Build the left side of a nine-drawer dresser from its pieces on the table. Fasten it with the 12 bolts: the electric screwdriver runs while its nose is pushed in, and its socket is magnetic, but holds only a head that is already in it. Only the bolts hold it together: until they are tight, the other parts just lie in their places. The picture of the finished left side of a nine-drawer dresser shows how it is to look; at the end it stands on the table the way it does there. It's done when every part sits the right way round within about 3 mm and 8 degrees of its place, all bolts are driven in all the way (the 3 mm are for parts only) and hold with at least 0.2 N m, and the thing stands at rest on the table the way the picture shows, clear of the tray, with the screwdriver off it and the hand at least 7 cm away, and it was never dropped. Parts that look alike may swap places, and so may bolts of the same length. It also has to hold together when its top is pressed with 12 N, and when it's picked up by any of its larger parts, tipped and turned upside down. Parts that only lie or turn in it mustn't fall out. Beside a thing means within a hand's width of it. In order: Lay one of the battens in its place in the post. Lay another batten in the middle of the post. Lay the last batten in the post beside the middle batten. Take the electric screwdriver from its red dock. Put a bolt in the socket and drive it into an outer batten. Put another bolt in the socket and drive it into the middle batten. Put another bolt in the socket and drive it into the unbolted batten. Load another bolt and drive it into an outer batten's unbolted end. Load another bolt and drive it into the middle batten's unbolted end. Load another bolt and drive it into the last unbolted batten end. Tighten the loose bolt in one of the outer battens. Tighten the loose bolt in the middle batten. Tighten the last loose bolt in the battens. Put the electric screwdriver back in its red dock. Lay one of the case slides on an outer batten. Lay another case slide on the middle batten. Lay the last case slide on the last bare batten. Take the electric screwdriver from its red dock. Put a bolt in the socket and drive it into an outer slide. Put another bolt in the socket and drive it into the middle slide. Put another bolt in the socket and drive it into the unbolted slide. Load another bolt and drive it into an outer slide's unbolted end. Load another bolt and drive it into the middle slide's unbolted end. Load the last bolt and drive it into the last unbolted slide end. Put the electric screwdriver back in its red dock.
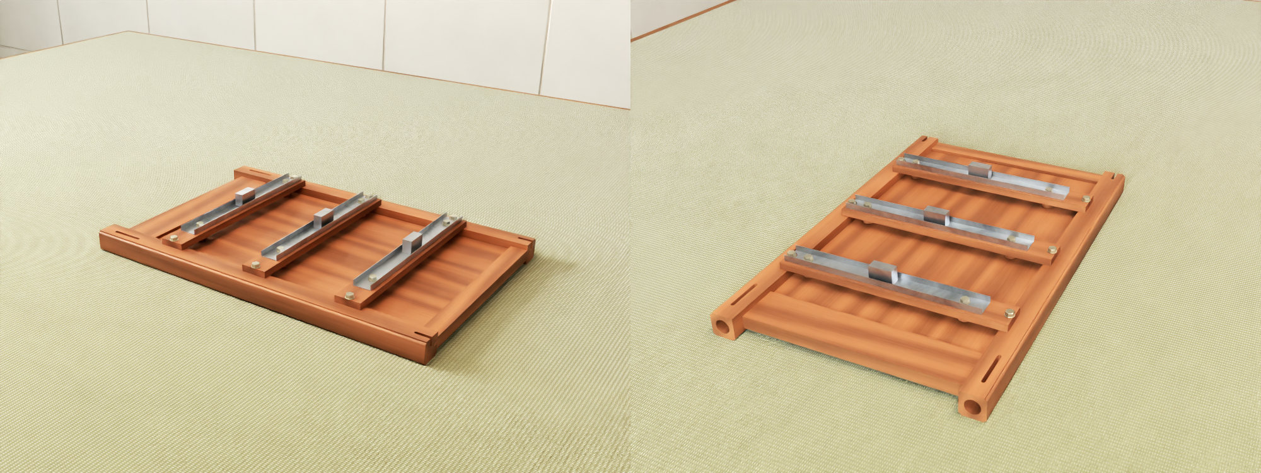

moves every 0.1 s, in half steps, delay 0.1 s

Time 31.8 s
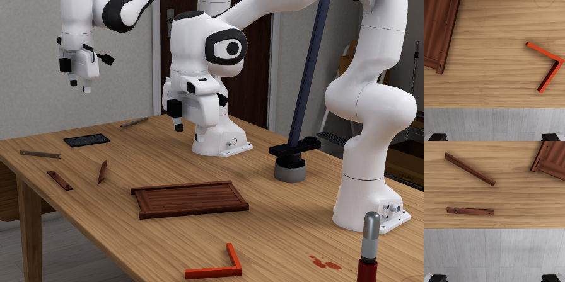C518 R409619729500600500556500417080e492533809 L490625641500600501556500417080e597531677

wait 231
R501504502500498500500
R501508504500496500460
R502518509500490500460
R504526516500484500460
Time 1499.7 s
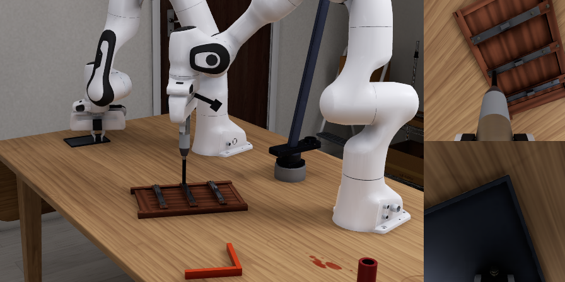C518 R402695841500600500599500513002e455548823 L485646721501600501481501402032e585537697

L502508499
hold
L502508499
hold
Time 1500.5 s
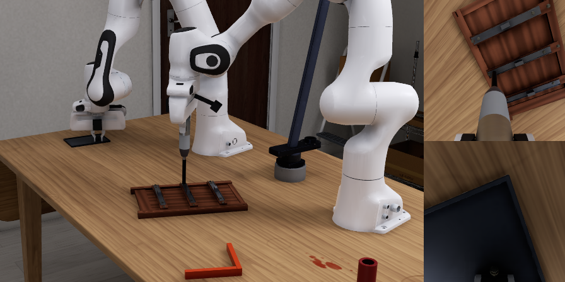C518 R402695841500600500599500513002e455548823 L485646721501600501481501402032e585537697

L502508499
hold
hold
hold
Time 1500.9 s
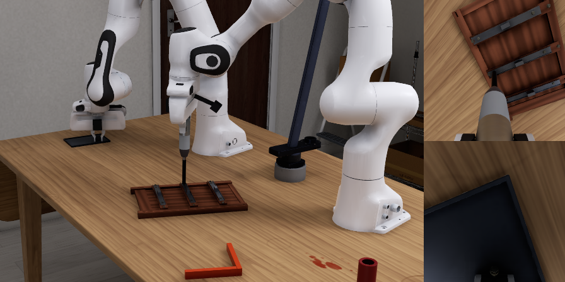C518 R402695841500600500599500513002e455548823 L485646721501600501481501402032e585537697

hold
hold
hold
hold
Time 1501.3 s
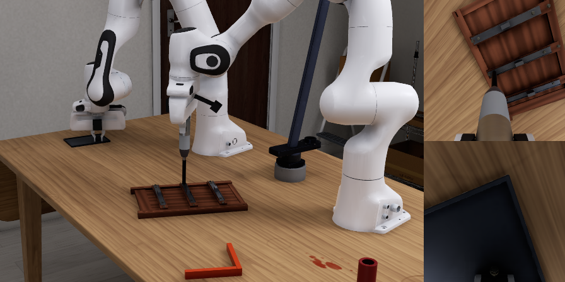C518 R402695841500600500599500513002e455548823 L485646721501600501481501402032e585537697

hold
R500496500 L504506499
R501488496500504500500
R503478489499506498500 L502508499
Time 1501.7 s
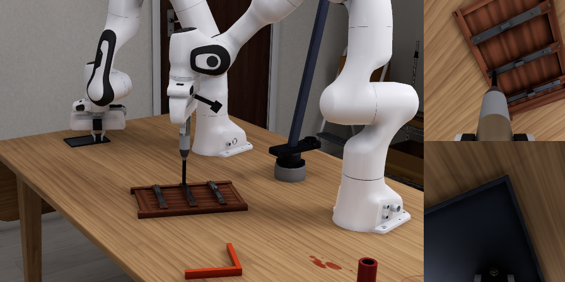C518 R402694841500600500599500512002e456547822 L485647721500600501481501402032e586537697

R509470476497514495500 L502508499499500498500
R516466461495522494500
R523462444494532492500
R528462429491542487500
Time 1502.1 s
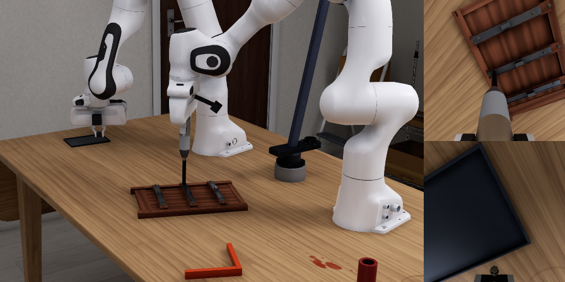C518 R405687833504600496600496495002e464542819 L485647721501600501481501402032e585537698

R532464415490548484500
R536468408491550483500 L502508499
R537472405491552481500
R537478403491554481500
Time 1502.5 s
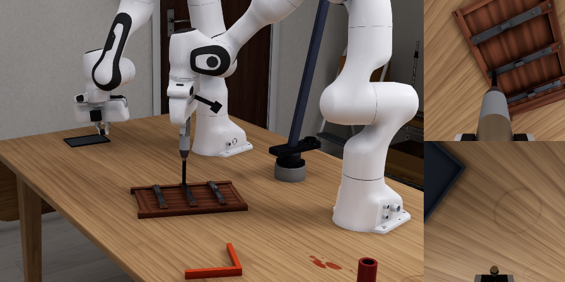C518 R413680814512598487590483459002e475537817 L485647721501600501481501402032e585537698

R538482401492554479500
R538488401492552477500 L502506499
R538492401495550475500
R538496401495550474500
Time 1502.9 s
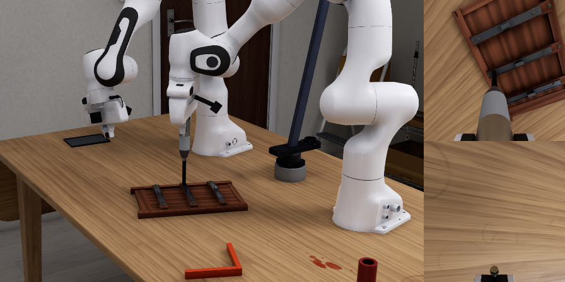C518 R421677793521595476563469429002e480535814 L485647721501600501481501402032e585537698

R538498401496552472500
R539498403498550470500
R539498405498548470500
R537498405499548468500
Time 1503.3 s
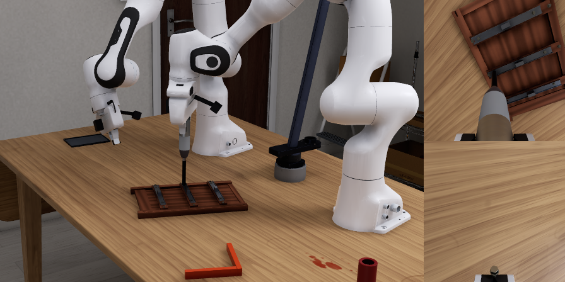C518 R429676773529589466524459412002e480536809 L485647721501600501482501402032e585537698

R536500402501548467500
R537502403504548466500
R537506403504546466500 L504508499
R536508402505544464500
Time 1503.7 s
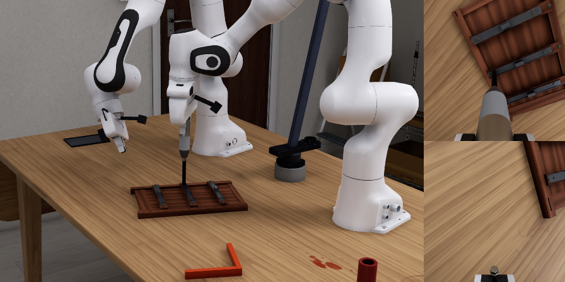C518 R437677752537582457481461410002e478538802 L485647721501600501481501402032e585537698

R536512402505544462500
R535514404505544462500
R537514405505542462500
R537510405508540461500
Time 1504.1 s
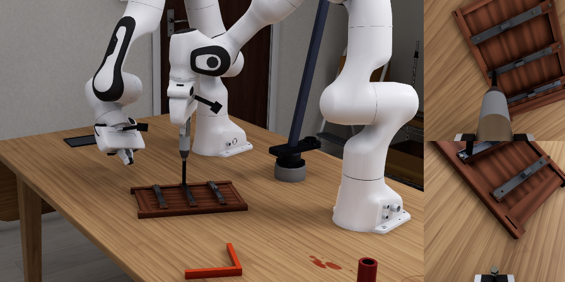C518 R445679732544573448444477421002e474543794 L485647721500600500481500402032e585537698

R535514410507534462500
R530518419505528468500
R526524435505522476500
R523526451503516484500
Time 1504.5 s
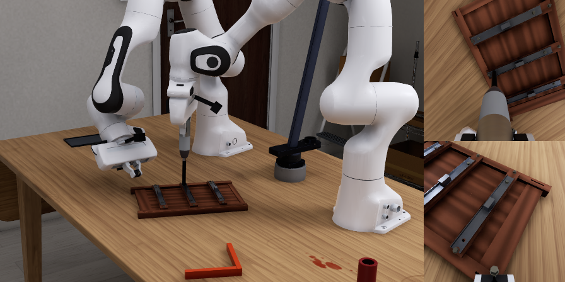C518 R452683715549565442425497434002e470549786 L485647721500600500481500402032e585537698

R518526468
R511524483501504498500
R507516492
R506510495
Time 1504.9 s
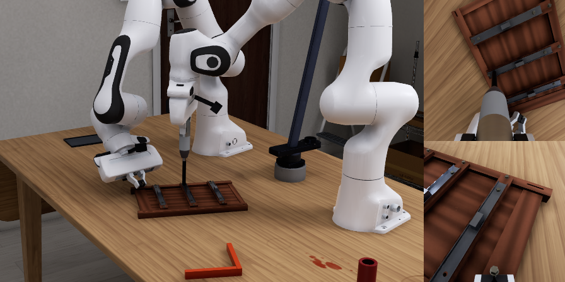C518 R455687710548564440422500437002e468553782 L485647721500600500481501402032e585537698

hold
R500502500
hold
hold
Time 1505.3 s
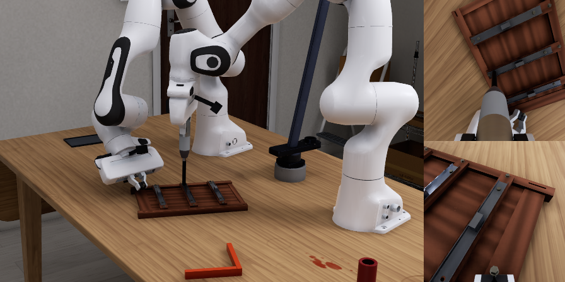C518 R455688710548564440422500437002e468553781 L485647721500600500481501402032e585537698

hold
hold
hold
hold
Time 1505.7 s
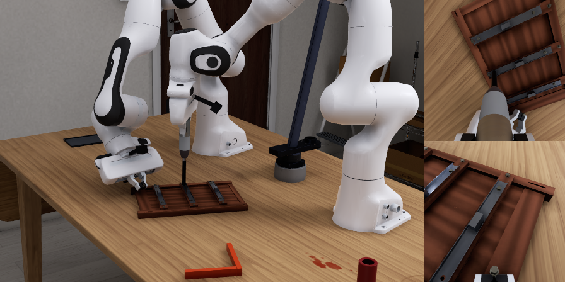C518 R455688710548564440422500437002e468553781 L485647721500600500481501402032e585537698

hold
hold
hold
hold
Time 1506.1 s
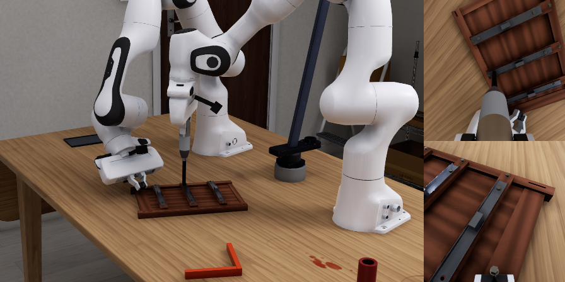C518 R455688710548564440422500437002e468553781 L485647721500600500481501402032e585537698

hold
hold
hold
hold
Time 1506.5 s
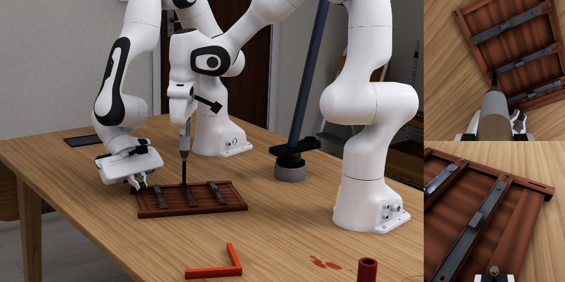C518 R455688710548564440422500437002e468553781 L485647721500600500481501402032e585537698

hold
hold
hold
hold
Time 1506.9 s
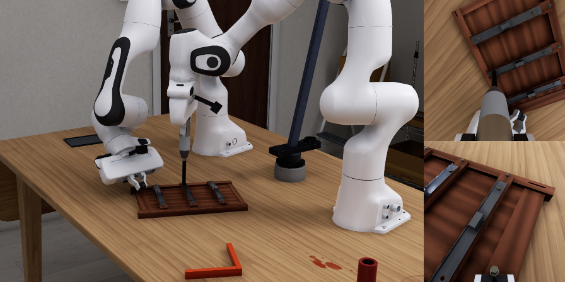C518 R455688710548564440422500437002e468553781 L485647721500600500481501402032e585537698

hold
hold
hold
hold
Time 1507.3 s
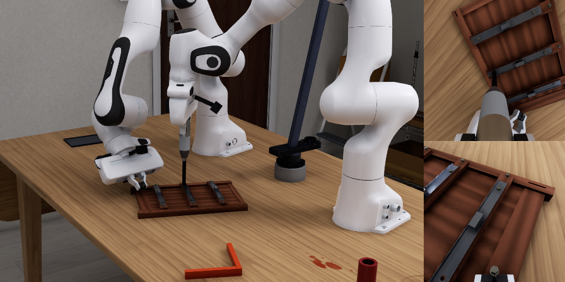C518 R455688710548564440422500437002e468553781 L485647721500600500481501402032e585537698

hold
hold
hold
hold
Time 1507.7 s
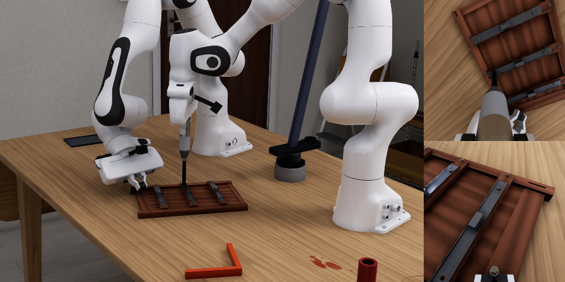C518 R455688710548564440422500437002e468553781 L485647721500600500481501402032e585537698

hold
hold
hold
hold
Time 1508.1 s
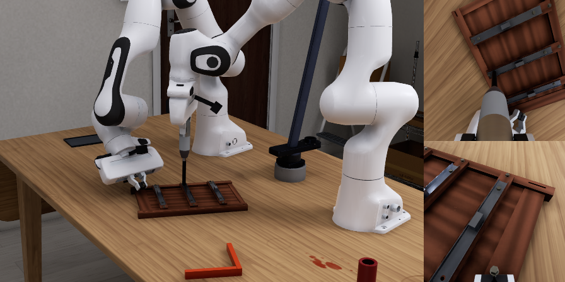C518 R455688710548564440422500437002e468553781 L485647721500600500481501402032e585537698

hold
hold
hold
hold
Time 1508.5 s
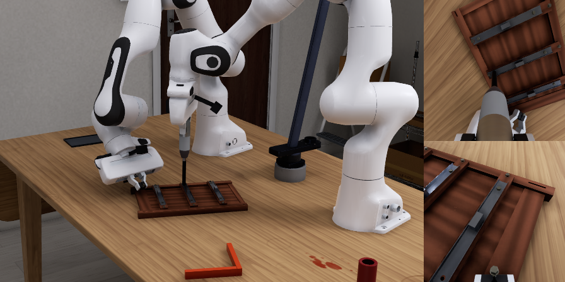C518 R455688710548564440422500437002e468553781 L485647721500600500481501402032e585537698

hold
hold
hold
hold
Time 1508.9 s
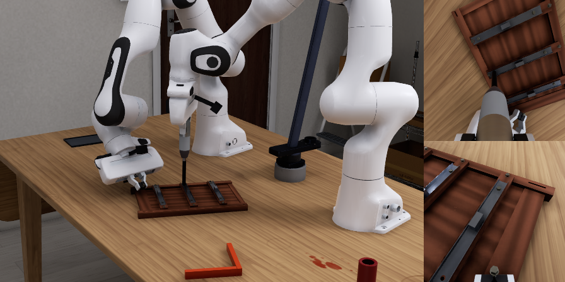C518 R455688710548564440422500437002e468553781 L485647721500600500481501402032e585537698

hold
hold
hold
hold
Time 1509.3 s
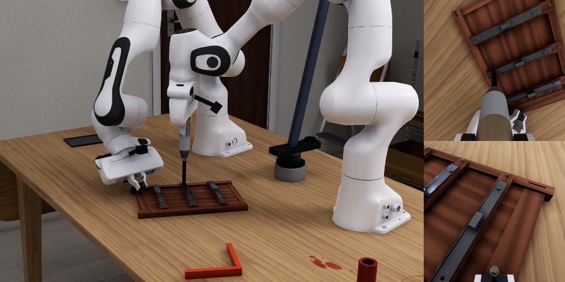C518 R455688710548564440422500437002e468553781 L485647721500600500481501402032e585537698

hold
hold
hold
hold
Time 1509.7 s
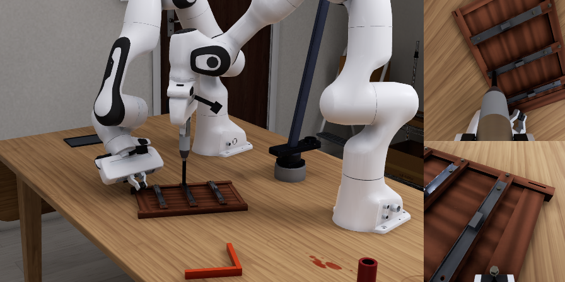C518 R455688710548564440422500437002e468553781 L485647721500600500481501402032e585537698

hold
hold
hold
hold
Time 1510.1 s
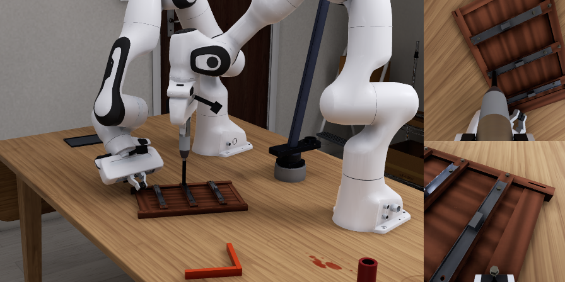C518 R455688710548564440422500437002e468553781 L485647721500600500481501402032e585537698

hold
hold
hold
hold
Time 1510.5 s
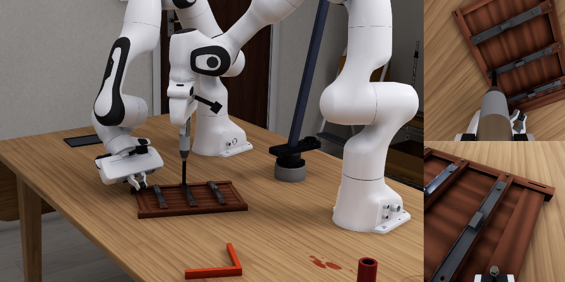C518 R455688710548564440422500437002e468553781 L485647721500600500481501402032e585537698

hold
hold
hold
hold
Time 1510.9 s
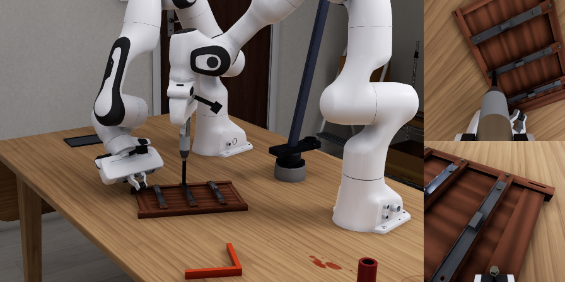C518 R455688710548564440422500437002e468553781 L485647721500600500481501402032e585537698

hold
hold
hold
hold
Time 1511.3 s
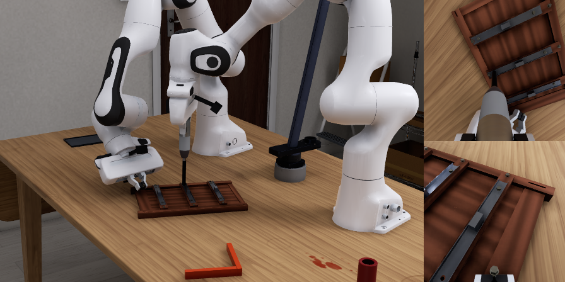C518 R455688710548564440422500437002e468553781 L485647721500600500481501402032e585537698

R500502500
R501504498 L502506499
R500506500
R502506501
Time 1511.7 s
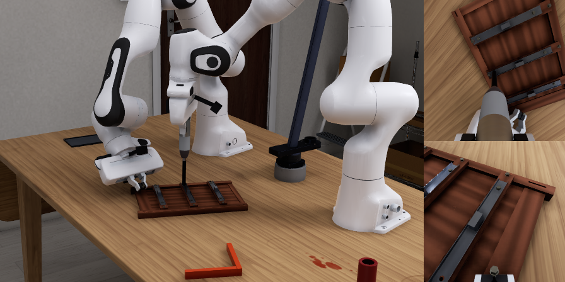C518 R455689710548564440422500437002e468553781 L485647721501600500481501402032e585537698

R499506502 L502504499
R500506500 L500502500
hold
L502502501
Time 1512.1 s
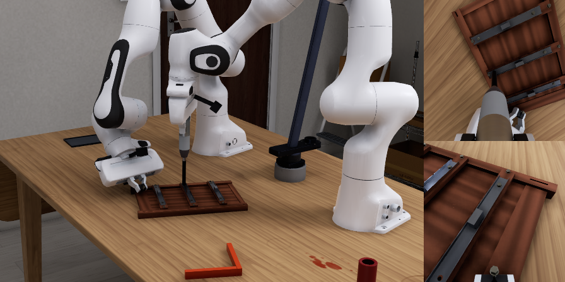C518 R455690710548564440422500437002e467554780 L485647721501600500481501402032e585537698

R500502500 L502502499
hold
R500502500
R500502500 L500502500
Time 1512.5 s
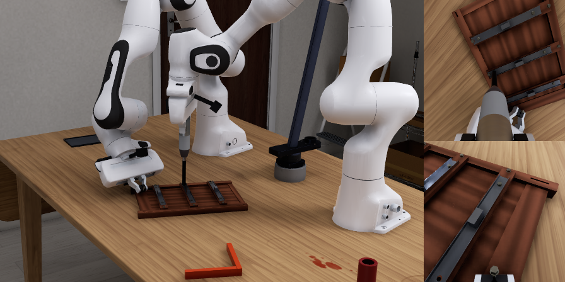C518 R455690710548564440422500437002e467554780 L485647721501600500481501402032e585537698

R500504500 L500500500
R500506500 L500500500
R500508500
R500510500500500500500 L500498500
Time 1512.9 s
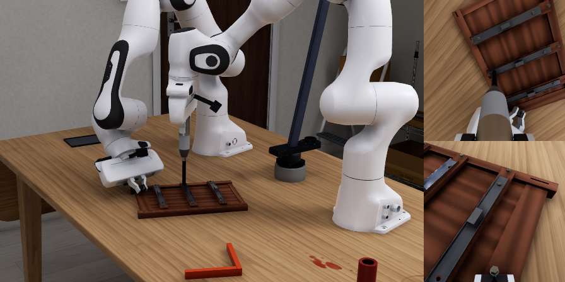C518 R455690710548564440422500437002e467554780 L485647721501600500481500402032e585537698

R500512500 L500496500
L500494500
L500488500
L501484498
